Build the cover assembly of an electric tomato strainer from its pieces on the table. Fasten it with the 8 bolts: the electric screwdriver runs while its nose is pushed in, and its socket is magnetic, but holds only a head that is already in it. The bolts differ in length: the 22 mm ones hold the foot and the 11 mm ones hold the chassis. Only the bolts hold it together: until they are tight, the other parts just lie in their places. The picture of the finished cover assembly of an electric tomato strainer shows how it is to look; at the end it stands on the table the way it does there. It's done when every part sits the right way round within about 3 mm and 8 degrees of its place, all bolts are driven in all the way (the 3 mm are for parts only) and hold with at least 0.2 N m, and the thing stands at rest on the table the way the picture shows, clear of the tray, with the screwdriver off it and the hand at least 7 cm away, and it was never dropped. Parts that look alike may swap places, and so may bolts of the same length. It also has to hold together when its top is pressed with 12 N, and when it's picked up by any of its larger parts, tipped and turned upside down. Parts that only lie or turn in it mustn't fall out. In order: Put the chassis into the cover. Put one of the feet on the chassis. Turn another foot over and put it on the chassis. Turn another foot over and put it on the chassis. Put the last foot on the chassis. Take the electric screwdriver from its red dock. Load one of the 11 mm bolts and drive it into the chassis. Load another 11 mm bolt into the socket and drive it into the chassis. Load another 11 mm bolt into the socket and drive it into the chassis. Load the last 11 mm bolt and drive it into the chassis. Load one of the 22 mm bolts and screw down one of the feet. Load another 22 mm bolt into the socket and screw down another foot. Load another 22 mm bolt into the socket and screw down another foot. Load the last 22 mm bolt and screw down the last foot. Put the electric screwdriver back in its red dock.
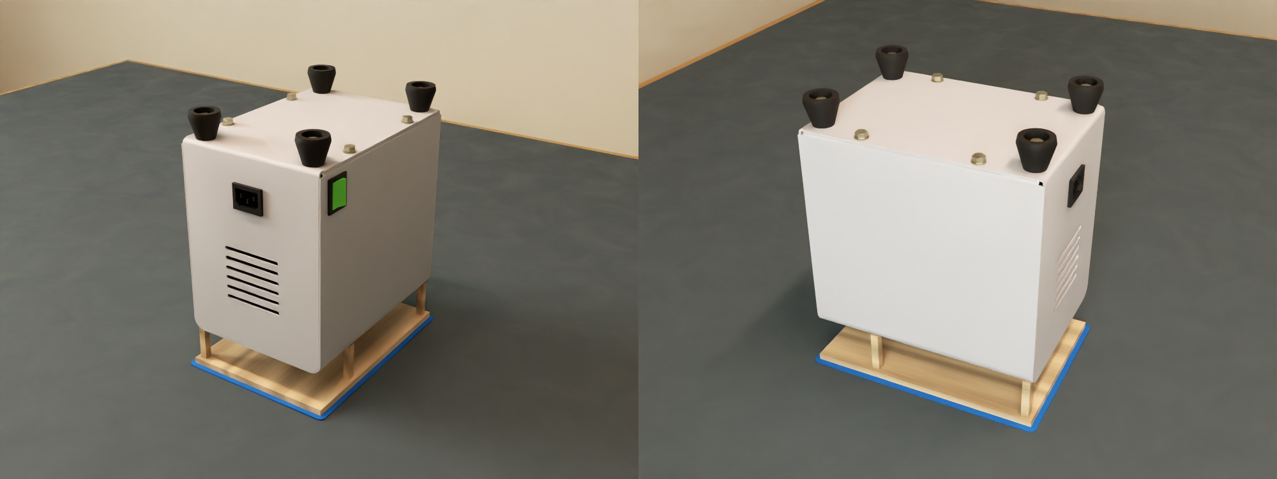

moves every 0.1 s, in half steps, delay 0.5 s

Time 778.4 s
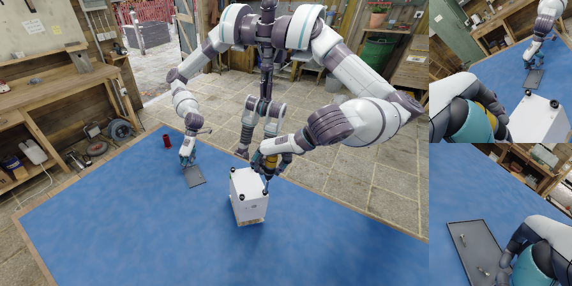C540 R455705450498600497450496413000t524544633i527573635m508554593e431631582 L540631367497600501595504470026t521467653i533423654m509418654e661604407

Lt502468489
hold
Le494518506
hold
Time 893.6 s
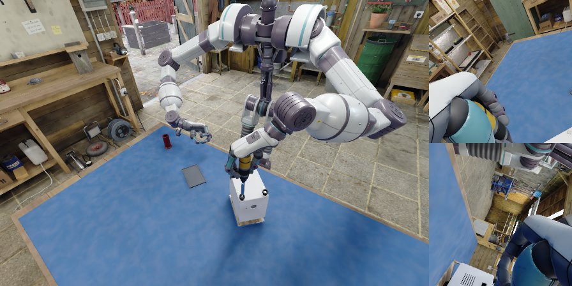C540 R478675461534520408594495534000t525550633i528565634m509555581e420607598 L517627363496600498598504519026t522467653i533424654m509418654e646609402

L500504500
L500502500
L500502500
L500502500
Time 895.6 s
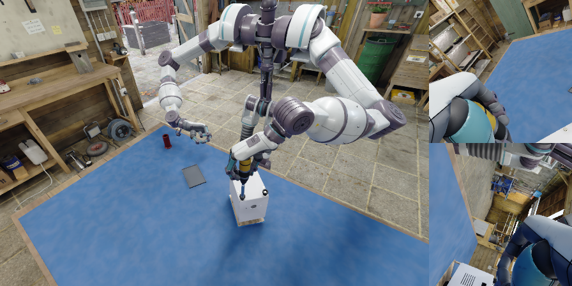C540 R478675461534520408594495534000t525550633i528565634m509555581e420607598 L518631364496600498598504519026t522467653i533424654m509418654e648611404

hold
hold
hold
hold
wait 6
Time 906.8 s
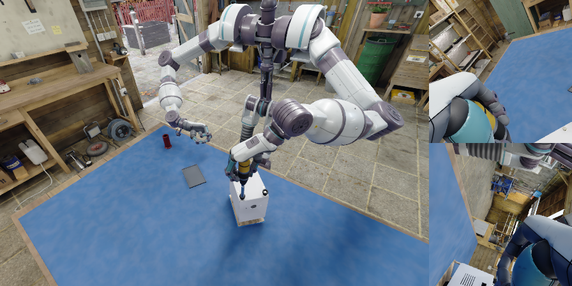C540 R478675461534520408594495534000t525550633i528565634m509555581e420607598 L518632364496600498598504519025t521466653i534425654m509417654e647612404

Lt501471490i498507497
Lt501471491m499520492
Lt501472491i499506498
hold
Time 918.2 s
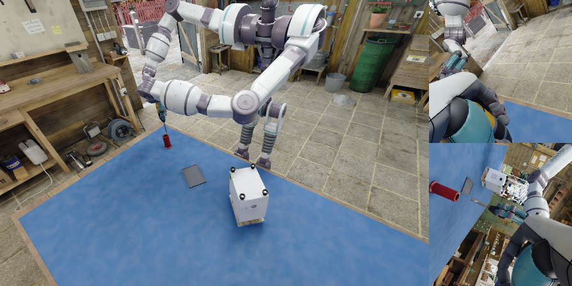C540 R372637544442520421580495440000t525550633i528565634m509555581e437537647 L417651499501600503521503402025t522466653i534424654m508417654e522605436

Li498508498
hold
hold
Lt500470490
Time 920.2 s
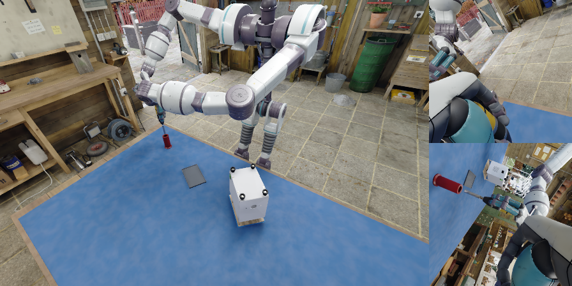C540 R368635546440520423578495438000t525550633i528565634m509555581e437537647 L416655500500600503519503402025t521466653i533425654m510417654e522603436

hold
Lt501472491m500521491
Lt501471491i498507498
hold
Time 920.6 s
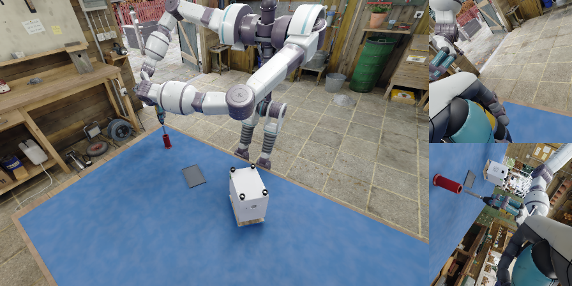C540 R368635546440520423578495438000t525550633i528565634m509555581e437537647 L416655500500600503519503402025t521466653i533424654m509417654e522603436

hold
Lt501471491
Lt501472491i499506498m498520491
hold
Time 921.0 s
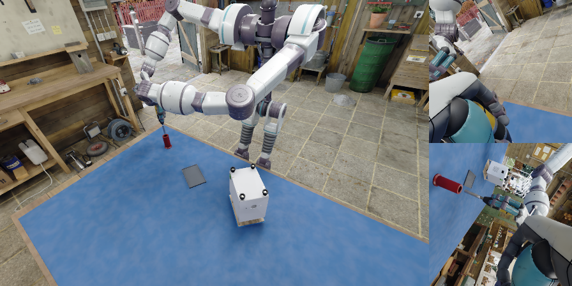C540 R368635546440520423578495438000t525550633i528565634m509555581e437537647 L416655500500600503519503402025t521466653i533425654m510417654e522603436

hold
hold
hold
Lm499521491
hold
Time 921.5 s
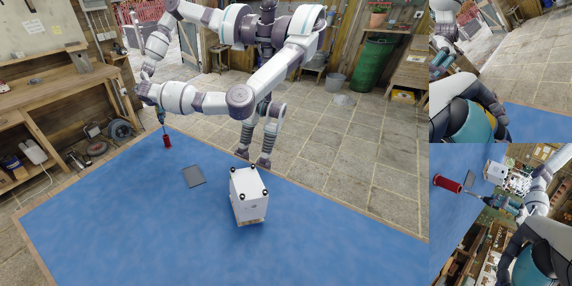C540 R368635546440520423578495438000t525550633i528565634m509555581e437537647 L416655500500600503519503402025t521467653i533425654m509417654e522603436

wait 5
Lt502472491
hold
L500502500
L499514502499500502500e499494496
L499530504e500486494
L499542502501500503500e500486494
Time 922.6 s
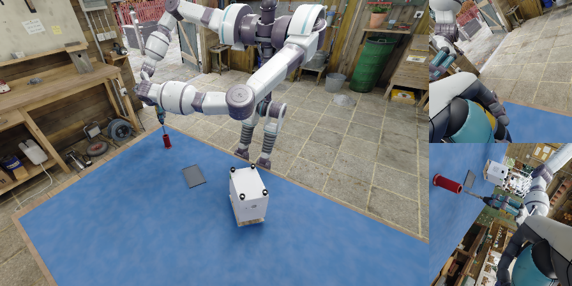C540 R368635546440520423578495438000t525550633i528565634m509555581e437537647 L416655500500600503519503402025t521467653i533425654m509418654e522603436

L501550503e499494497
L502556501t500472491
L500556500
L500550500
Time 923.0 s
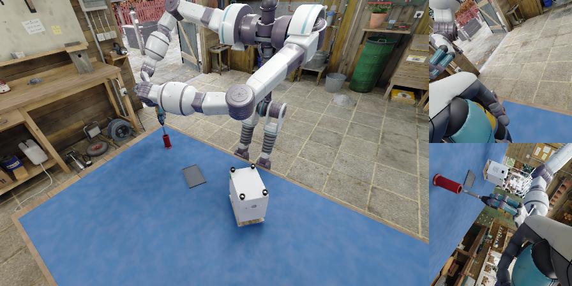C540 R368635546440520423578495438000t525550633i528565634m509555581e437537647 L416658500500600503519503402025t522467653i533425654m509418654e522602435

L499540502m499520491e498514512
L500526500
L499516497
L500514500m500520491
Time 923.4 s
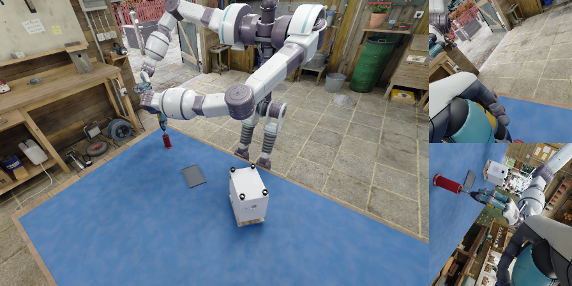C540 R368636546440520423578495438000t525550633i528565634m509555581e437537647 L416669500499600504519504402025t522467653i533425654m509418654e522603436

L499510502t500471491
L500508500
L500506500
L500504500
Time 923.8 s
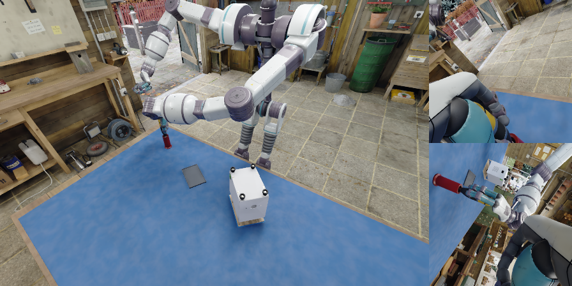C540 R368635546440520423578495438000t525550633i528565634m509555581e437537647 L415678500499600504519504402025t522467653i533425654m508418654e522607439

Lt500472491
hold
hold
hold
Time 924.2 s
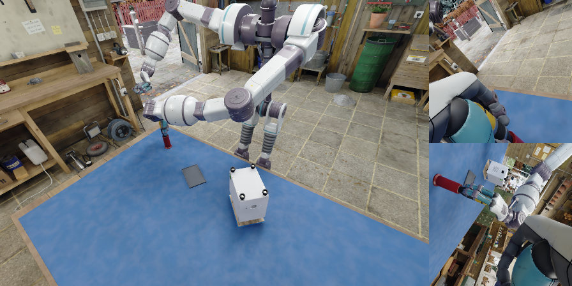C540 R368635546440520423578495438000t525550633i528565634m509555581e437537647 L415680500499600504519504402025t522467653i534425654m509418654e522608440

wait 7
L500498500
L500502500
L500504500t500485496i499503499m499510496
Lt500499500i500500501m500501500
Lt500501500i500499500m500499500
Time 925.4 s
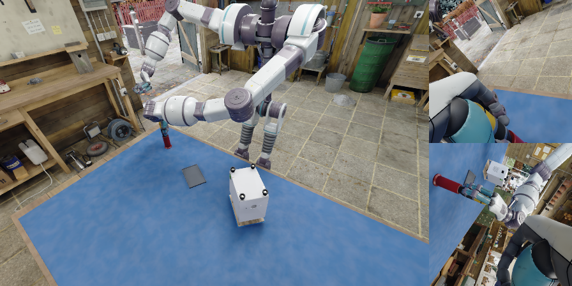C540 R368635546440520423578495438000t525550633i528565634m509555581e437537647 L415680500499600504519504402025t522467653i534425654m509418654e522609440

hold
Lt500500499i500499500m500499500
Lt500500499i500498500
Lt500504500i500494500m500495500
Lt499507500i500485500m500490500
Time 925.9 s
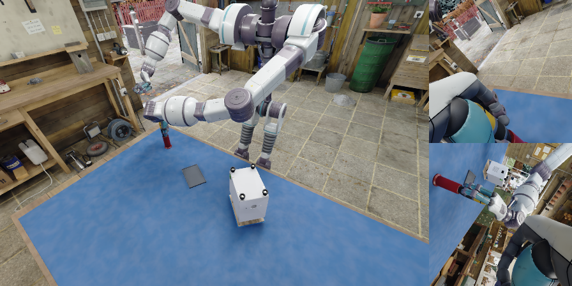C540 R368635546440520423578495438000t525550633i528565634m509555581e437537647 L415681500499600504519504402027t522468653i534424655m509417654e522609440

Lt499510500i500483500m500488500
L500500500t500510500i500485500m500489500
Lt500510500i500489500m500490500
Lt500510500i500490500m500490500
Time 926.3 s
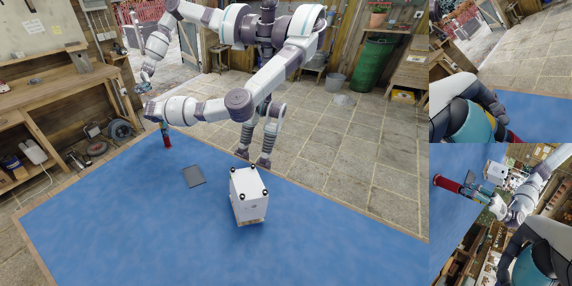C540 R368636546440520423578495438000t525550633i528565634m509555581e437537647 L415681500499600504519504402030t522470653i534423655m509416654e522609440

Lt500508500i500491500m500492500
Lm500496500
hold
Lm500501500
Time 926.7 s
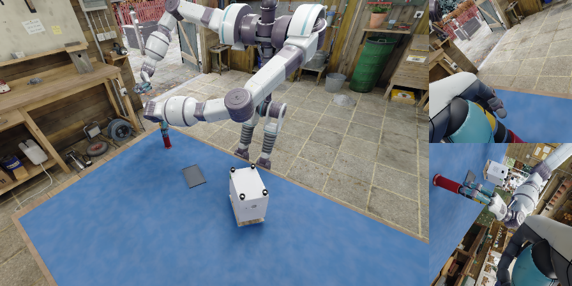C540 R368635546440520423578495438000t525550633i528565634m509555581e437537647 L415681500499600504519504402057t521480653i534404655m509402654e522609440

L500488500
L503466499
L505444497
L504432499e497464476
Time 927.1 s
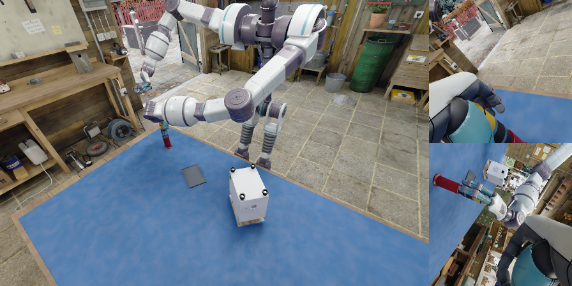C540 R368635546440520423578495438000t525550633i528565634m509555581e437537647 L415681500499600504519504402075t521489653i534395655m509394654e522609440

L502426501501500498500
L498424499
L498426499
L501426498e495460482
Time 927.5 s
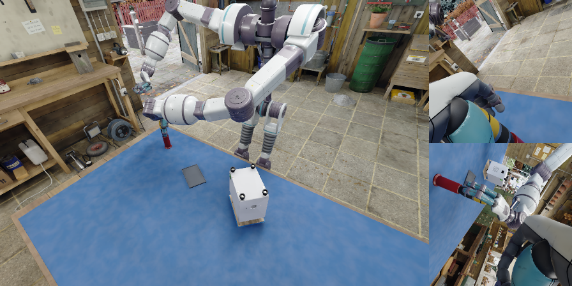C540 R368635546440520422578495438000t525550633i528565634m509555581e437537647 L416676500498600504519504402075t521490653i534394655m509394654e522608439

L500432500
L499444497
L498464499
L498484499
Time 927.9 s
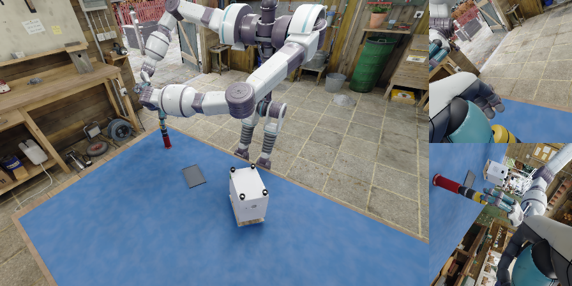C540 R368635546440520422578495438000t525550633i528565634m509555581e437537647 L416658500499600504519504402075t521490653i534394655m509394654e522599433

hold
hold
hold
hold
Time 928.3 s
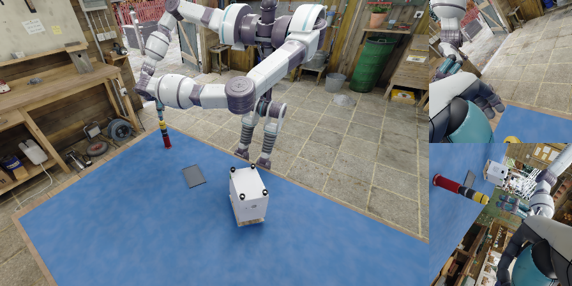C540 R368635546440520422578495438000t525550633i528565634m509555581e437537647 L416647500499600504519504402075t521490653i534394655m509394654e521593431

hold
hold
hold
hold
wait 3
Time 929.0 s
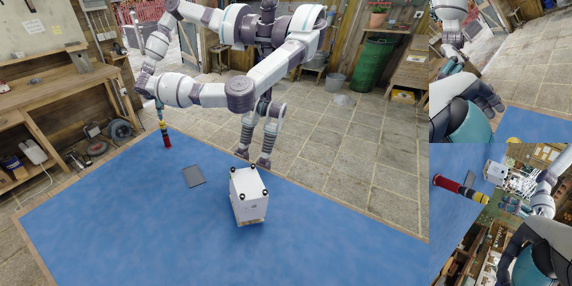C540 R368635546440520423578495438000t525550633i528565634m509555581e437537647 L416646500499600504519504402075t521490653i534394655m509394654e521592431

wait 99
Rt500499500i500502500m500500502
Rt499490502i498511501m500501504
Rt500483500i498520501m500499508
Rt500480500i498520501m500500505
Rt500485500i498514500m500500507
Rt500492500m500500505
hold
hold
hold
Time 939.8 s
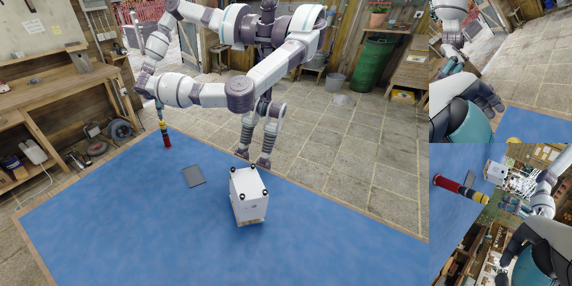C540 R368635546440520423578495438013t524536633i526583635m509555588e437537647 L416646500499600504519504402075t521490653i534394655m509394654e521592431

hold
hold
hold
hold
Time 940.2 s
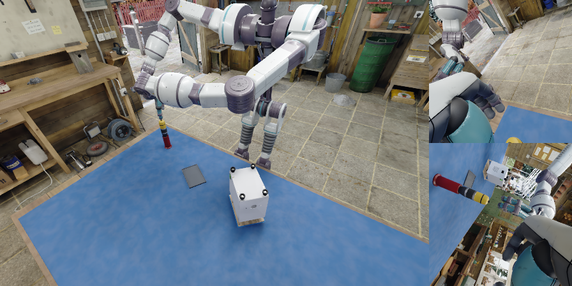C540 R368635546440520423578495438024t524528633i525589635m509555593e437537647 L416646500499600504519504402075t521490653i534394655m509394654e521592431

hold
hold
hold
hold
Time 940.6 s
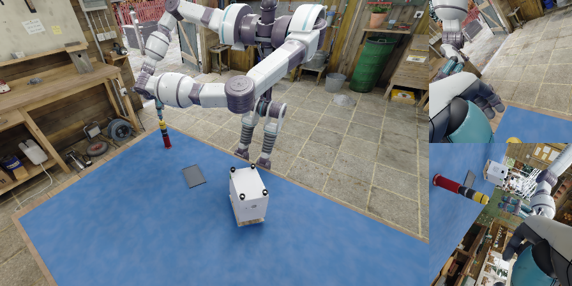C540 R368635546440520423578495438024t524528633i525589635m509555593e437537647 L416646500499600504519504402075t521490653i534394655m509394654e521592431

hold
hold
hold
hold
